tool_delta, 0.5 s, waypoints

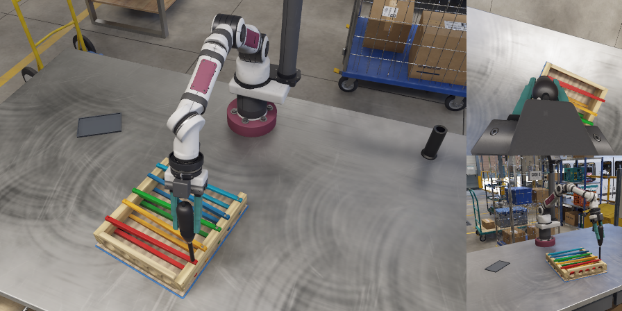R -118 768 514, -7 95 -31, -98 0 22, 35. Camera 1741, -2 73 68, 100 2 0

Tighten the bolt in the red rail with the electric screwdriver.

R499500503500500500465
